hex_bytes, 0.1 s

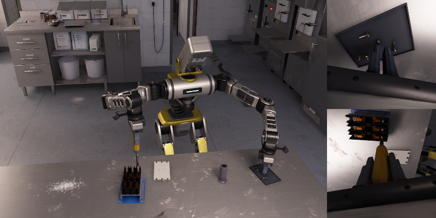R -130 833 1186, 0 100 0, -30 0 95, 30. L 529 1069 1247, 0 100 0, -24 -1 -97, 7. Base. Camera 1864, 0 49 87, 100 0 0

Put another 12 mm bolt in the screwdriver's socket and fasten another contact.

800800800800800800FFF7ED8057EF800802678EC1800800800
